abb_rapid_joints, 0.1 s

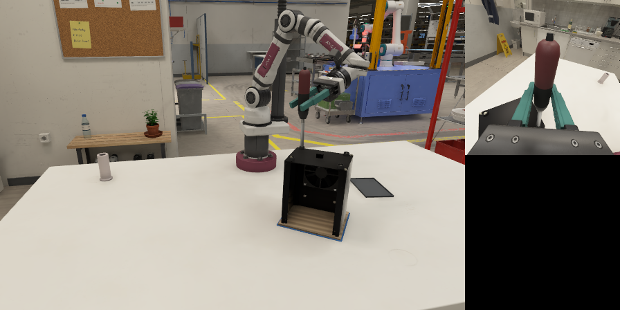R joints -34 22 104 -98 107 -88, 395 6 330, 32 -87 -37, -94 -35 2, 31. Camera 1206 -345 497, -92 19 -34, 20 98 -1
MoveAbsJ [-34.4,21.8,103.5,-98.1,107.3,-87.7], vmax, fine, tool0;
g_MoveTo 30.7;

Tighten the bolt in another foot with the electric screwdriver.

MoveAbsJ [-36.0,22.7,104.1,-100.9,110.4,-86.3], vmax, fine, tool0;
g_MoveTo 0.0;
